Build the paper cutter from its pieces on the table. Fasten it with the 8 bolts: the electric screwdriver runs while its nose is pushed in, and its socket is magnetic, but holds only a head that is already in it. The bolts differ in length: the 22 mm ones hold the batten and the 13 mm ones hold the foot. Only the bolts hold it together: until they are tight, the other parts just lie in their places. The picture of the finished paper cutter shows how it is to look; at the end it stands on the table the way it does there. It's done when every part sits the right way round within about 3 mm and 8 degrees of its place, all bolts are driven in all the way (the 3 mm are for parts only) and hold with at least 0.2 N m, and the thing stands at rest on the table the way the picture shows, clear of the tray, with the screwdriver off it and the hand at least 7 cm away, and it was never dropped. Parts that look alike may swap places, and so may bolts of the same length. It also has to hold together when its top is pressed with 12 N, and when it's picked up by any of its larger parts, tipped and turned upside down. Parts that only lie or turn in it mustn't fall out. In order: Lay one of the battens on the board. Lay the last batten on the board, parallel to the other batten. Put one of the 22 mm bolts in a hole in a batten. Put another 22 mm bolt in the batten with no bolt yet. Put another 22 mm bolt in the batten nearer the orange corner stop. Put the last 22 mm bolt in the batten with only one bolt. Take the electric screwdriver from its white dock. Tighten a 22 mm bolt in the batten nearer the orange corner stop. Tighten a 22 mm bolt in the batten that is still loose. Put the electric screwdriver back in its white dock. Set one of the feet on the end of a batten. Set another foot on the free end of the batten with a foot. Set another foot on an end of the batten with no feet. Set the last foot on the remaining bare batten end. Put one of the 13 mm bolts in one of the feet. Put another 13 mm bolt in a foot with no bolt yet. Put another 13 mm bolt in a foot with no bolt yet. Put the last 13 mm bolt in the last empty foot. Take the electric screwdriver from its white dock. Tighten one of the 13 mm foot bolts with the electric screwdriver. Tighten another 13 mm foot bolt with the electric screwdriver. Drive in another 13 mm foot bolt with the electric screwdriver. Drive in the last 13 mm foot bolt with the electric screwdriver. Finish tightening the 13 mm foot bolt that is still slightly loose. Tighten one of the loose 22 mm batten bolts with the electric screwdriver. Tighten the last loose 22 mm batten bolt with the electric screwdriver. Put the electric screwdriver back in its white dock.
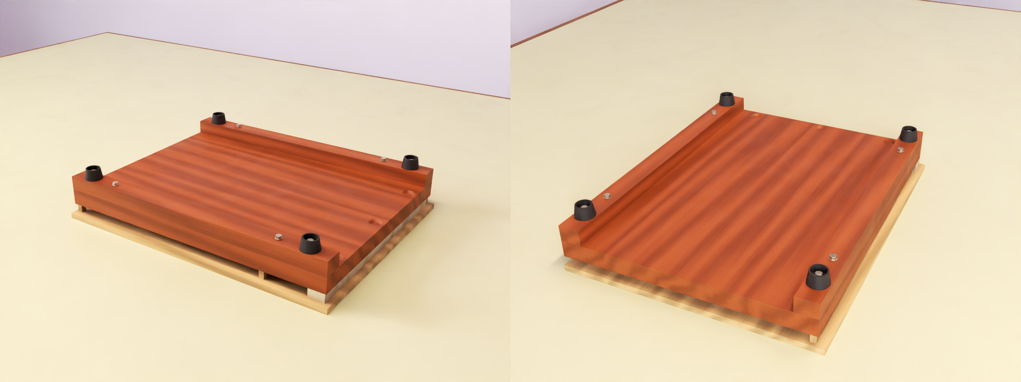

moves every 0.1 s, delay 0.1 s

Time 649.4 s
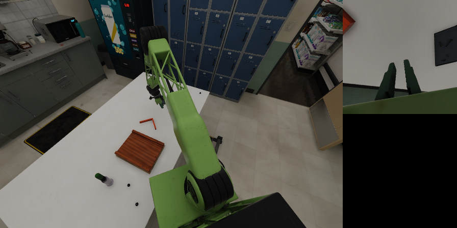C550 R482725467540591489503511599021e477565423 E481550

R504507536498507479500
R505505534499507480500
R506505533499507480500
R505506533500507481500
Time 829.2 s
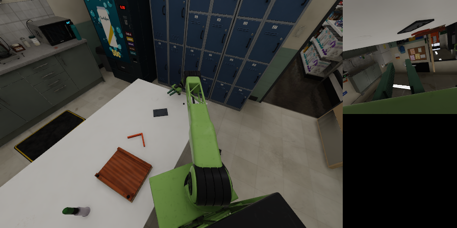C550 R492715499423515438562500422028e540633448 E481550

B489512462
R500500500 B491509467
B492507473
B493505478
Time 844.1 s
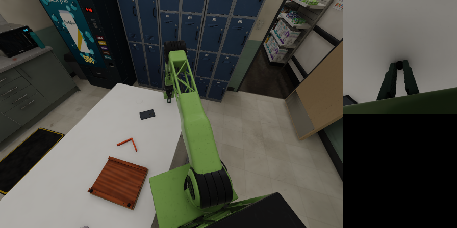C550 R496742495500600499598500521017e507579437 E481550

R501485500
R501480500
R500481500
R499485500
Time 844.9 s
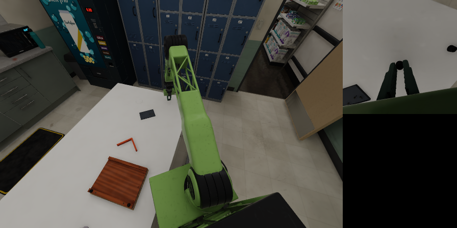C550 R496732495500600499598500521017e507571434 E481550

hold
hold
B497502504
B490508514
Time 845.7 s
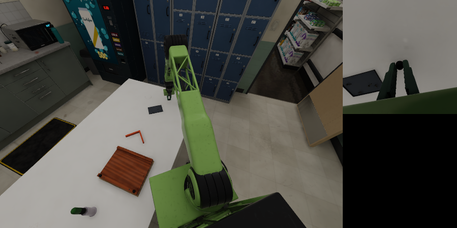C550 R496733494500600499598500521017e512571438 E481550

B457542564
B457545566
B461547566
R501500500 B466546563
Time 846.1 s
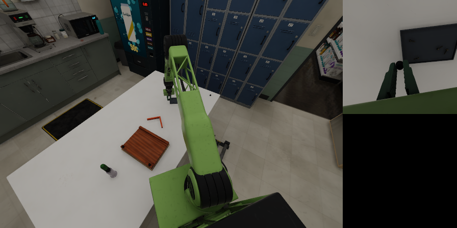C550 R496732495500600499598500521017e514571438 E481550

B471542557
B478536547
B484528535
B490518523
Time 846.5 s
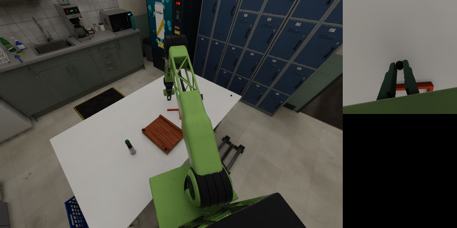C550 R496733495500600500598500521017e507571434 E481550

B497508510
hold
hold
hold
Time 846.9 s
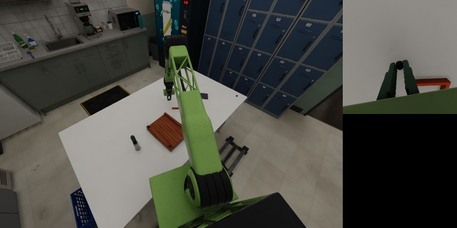C550 R496732495500600499598501520017e507571435 E481550

hold
hold
hold
hold
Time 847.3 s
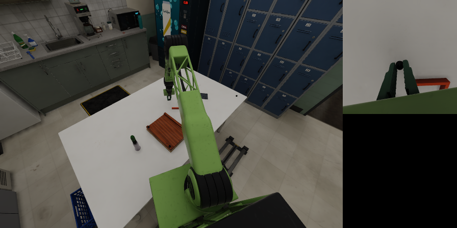C550 R496733495500600499598500520017e507571434 E481550

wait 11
R500499497
R499495490
R498489480
R496483468
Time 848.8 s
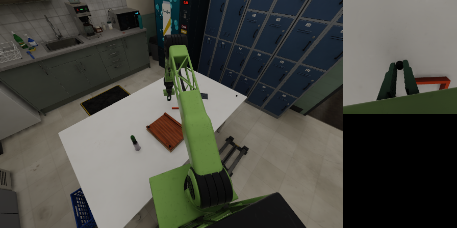C550 R496730490500600500598500520017e507567432 E481550

R495481458500499500500
R494481452
R494485449500499500500
R493490447
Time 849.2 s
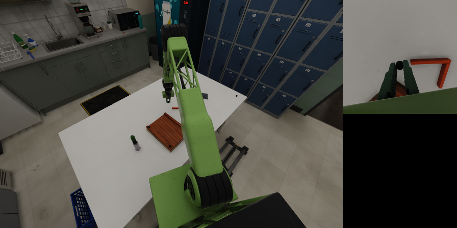C550 R493723472500600501598500522017e503552425 E481550

R493494447
R494499450499499499500
R495506459
R495513473499499500500
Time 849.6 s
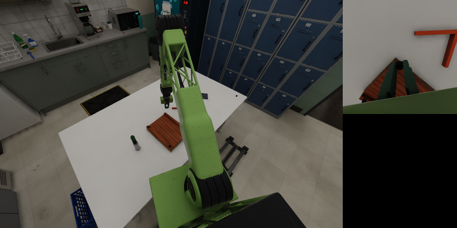C550 R490721450500600501597500523017e497547420 E481550

R496516485
R498514494499500500500
R499510499
R500507500
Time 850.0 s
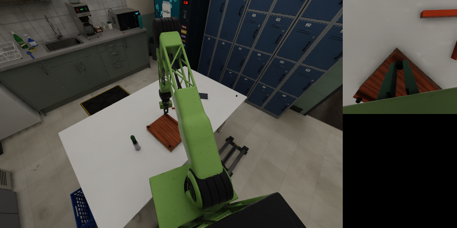C550 R489728444500600499597500523017e495551422 E481550

R500504500
hold
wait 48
R500501500
R499503500
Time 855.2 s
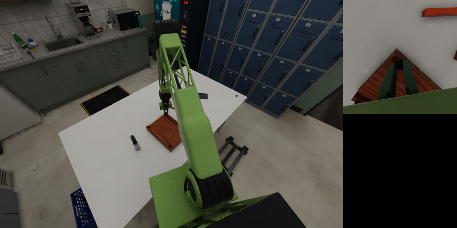C550 R489729444500600500597500523017e495552423 E481550

R499504500
R500503500
R500502500
R500502500
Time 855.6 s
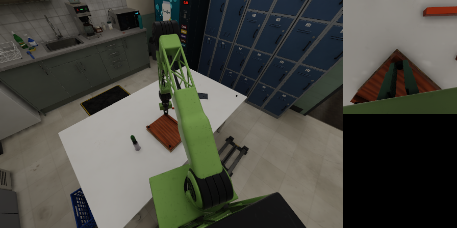C550 R489730444500600499597500523017e494553423 E481550

hold
hold
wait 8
R501500500
hold
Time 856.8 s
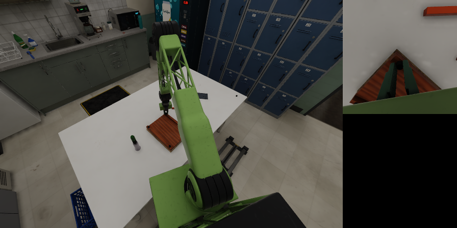C550 R489731444500600499597500523017e495554423 E481550

hold
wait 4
R500500500500500500515
R500500500500500500511
hold
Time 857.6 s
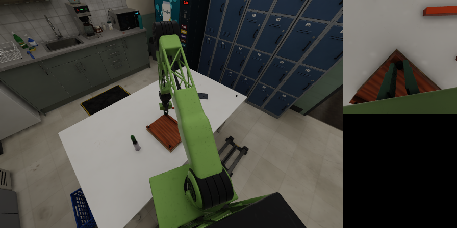C550 R489731444500600499597500523032e495554423 E481550

hold
hold
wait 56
R500497500
R500493499
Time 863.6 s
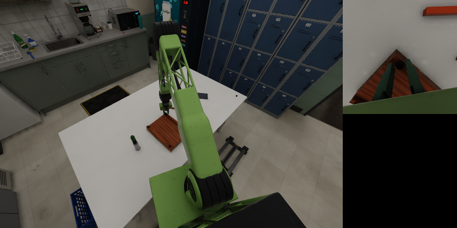C550 R489730444500600499597500523028e495553423 E481550

R501485499
R500480500
R500481500
R500486500
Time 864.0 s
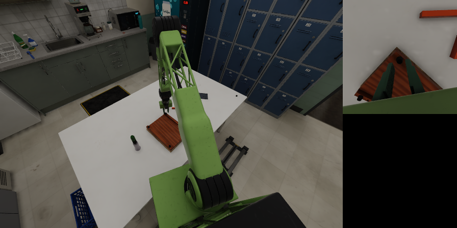C550 R489722444500600500597500523028e496547420 E481550

hold
R500498500
hold
hold
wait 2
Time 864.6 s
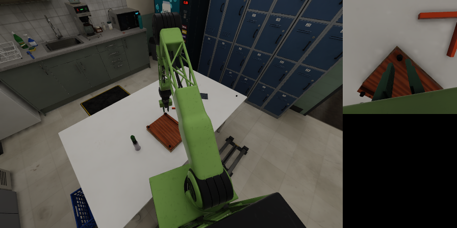C550 R489721444500600499597500523028e496545419 E481550

B500498498
B503493490
B508484477
B512474464
R502500501 B517466453
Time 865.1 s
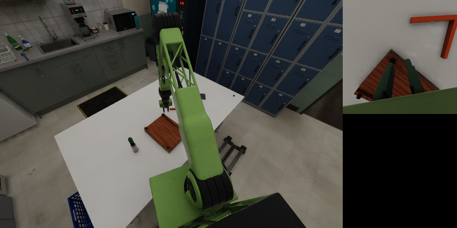C550 R489721444500600500597500523028e500545421 E481550

B522460443
B526456435
B530453430
B535453428
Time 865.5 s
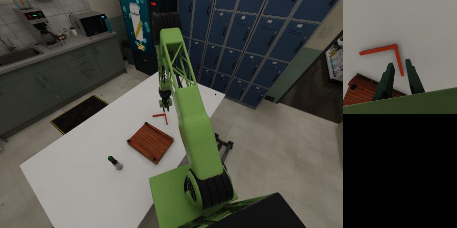C550 R489721444500600500597500523028e496545419 E481550

B538456428
B538459430
B537464435
B534470442
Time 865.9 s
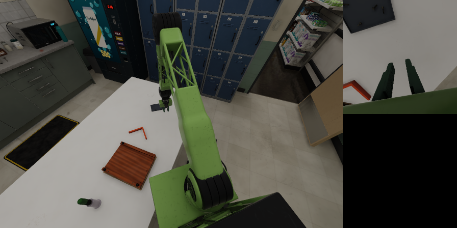C550 R489721444500600499597500523028e501545422 E481550

B530476451
B524484462
B516490475
B507495488
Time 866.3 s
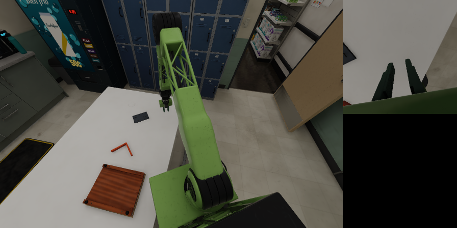C550 R489721444500600499597500523028e496545419 E481550

hold
hold
hold
hold
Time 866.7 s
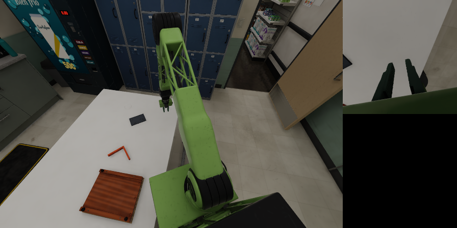C550 R489721444500600499597500523028e496545419 E481550

hold
hold
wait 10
R500500502
R502498508
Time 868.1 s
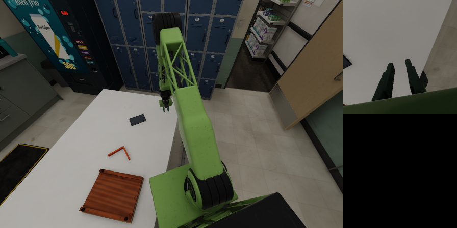C550 R489721444500600499597500523028e496545419 E481550

R505497516500499500504
R508497528501499500500
R510498537501499500500
R512500544501498500500
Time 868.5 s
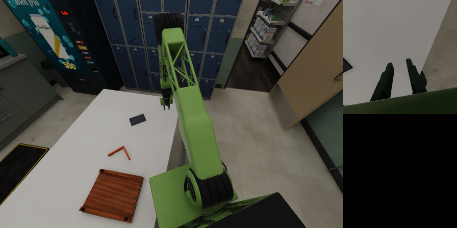C550 R492720456500600500597500524032e501546421 E481550

R514503548500498500500
R514508547500498500500
R514512545500497500500
R513515544500497500500
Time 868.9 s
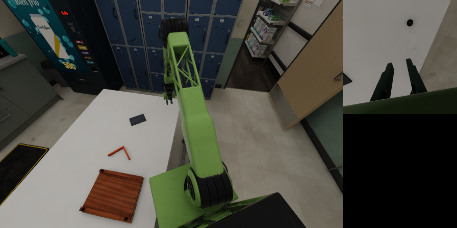C550 R499723476500600500596500528032e508555427 E481550

R512517543500498500500
R510520536500498500500
R507521526
R503520515501499500500
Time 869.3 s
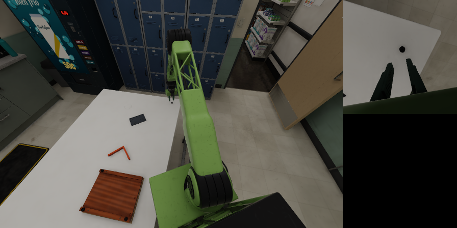C550 R503731492500600499595500531032e512569434 E481550

R502516506
R501512501
R500509500
R500505500
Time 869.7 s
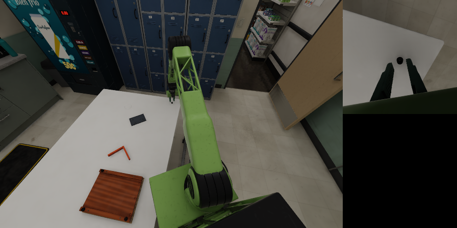C550 R504737494500600499595500532032e512574436 E481550

R500502500
hold
hold
hold
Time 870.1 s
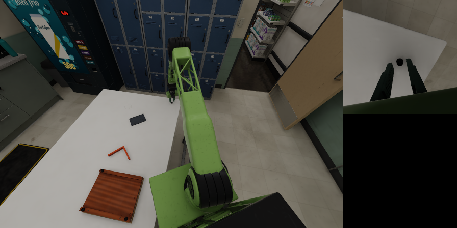C550 R504738494500600499595500532032e512574436 E481550

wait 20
R500501499
R500504499
R501507499
R501510499
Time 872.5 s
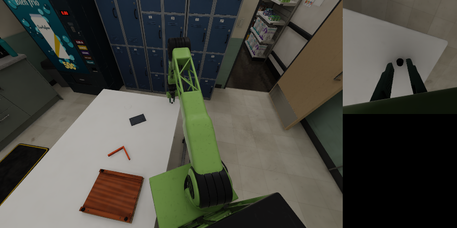C550 R504740493500600499595500531032e512576437 E481550

R500509500
R500506500
R500503500
hold
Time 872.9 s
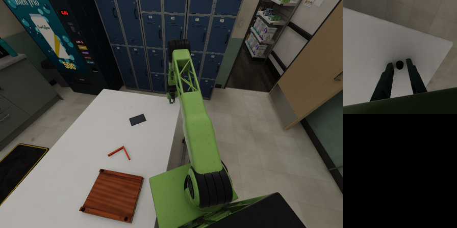C550 R504742493500600500595500531032e512578438 E481550

R500501500500500500482
hold
hold
hold
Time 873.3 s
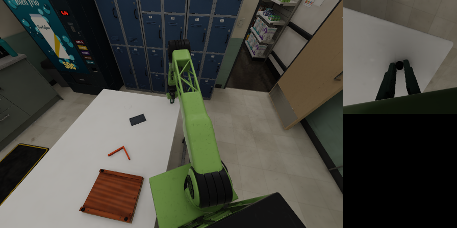C550 R504743493500600500595500531017e512578438 E481550

hold
hold
R500500500500500500497
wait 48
R500499500
R500497500
R500493499
R500486499
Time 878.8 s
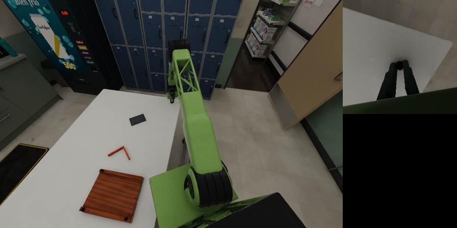C550 R504740493500600500595500531017e512577437 E481550

R500480500
R500481500
R500485499
R500492499
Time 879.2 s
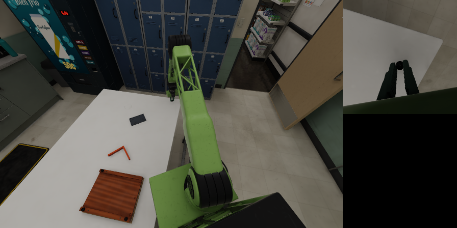C550 R504733493500600500595500532017e513570435 E481550

hold
hold
hold
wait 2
B498501501
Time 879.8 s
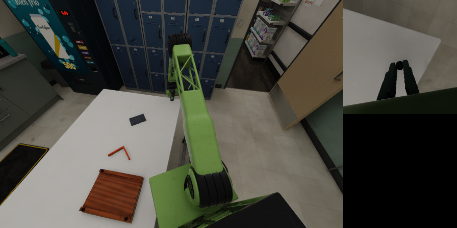C550 R504733493500600500595500532017e513570435 E481550

B493504505
B484510511
B474516518
B465521524
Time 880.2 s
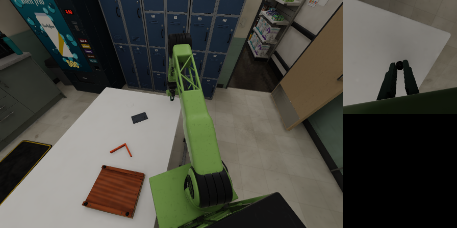C550 R504733493500600499595500532017e513570434 E481550

B459526529
B454530533
B451534536
B450538537
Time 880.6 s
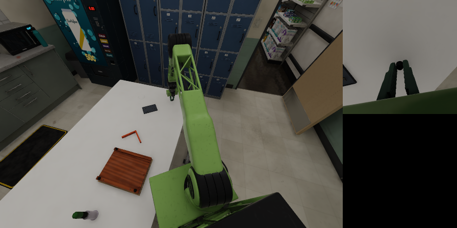C550 R504732493500600500595500531017e516570438 E481550

B449540538
B451540538
B455539536
B461538532
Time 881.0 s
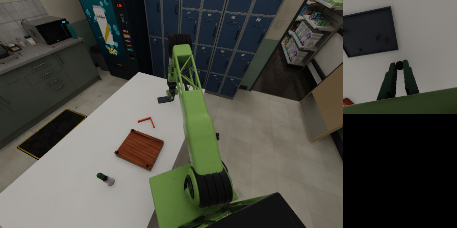C550 R504733493500600500595500532017e516570438 E481550

B467534528
B472528524
B480522518
B488515512
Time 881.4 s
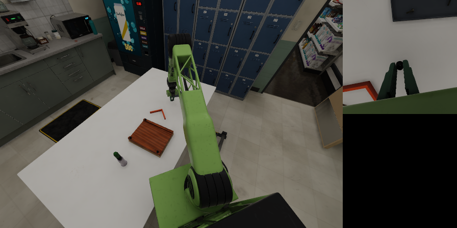C550 R504732493500600500595500531017e513570435 E481550

B494506506
hold
hold
hold
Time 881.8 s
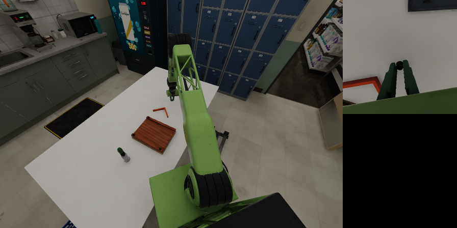C550 R504733493500600500595500531017e513570434 E481550

hold
hold
hold
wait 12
R500499498
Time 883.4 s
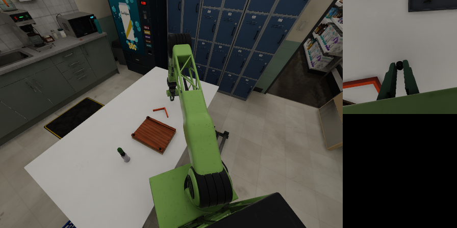C550 R504733493500600500595500531017e513570435 E481550

R501496491
R501491481501499500500
R500486469501498500500
R499484458501498500500
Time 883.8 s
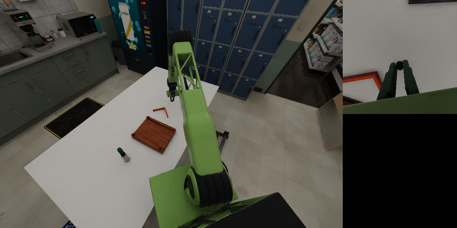C550 R504728482500600501594500533017e512563432 E481550

R501483454501498500500
R503485452501497500500
R502487450500497500500
R500488449500498500500
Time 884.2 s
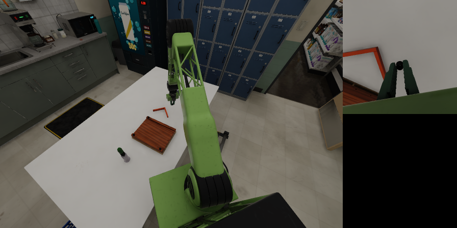C550 R505721460500600503593499537017e511549425 E481550

R501490449500497500500
R502492448500497500500
R502494449500497500500
R501496449499497500500
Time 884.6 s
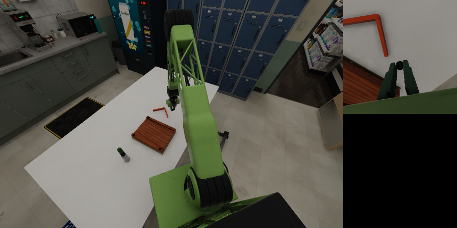C550 R505718440499600504591499540017e509541419 E481550

R499498451499497500500
R498500452499497500500
R498504452498497499500
R500508452498496499500
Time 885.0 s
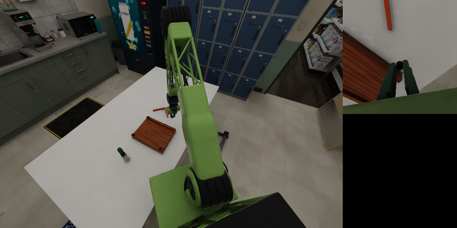C550 R504718418500600503589499545017e504539418 E481550

R502511455498496500500
R503513462498498500500
R502515475498499500500
R501516487
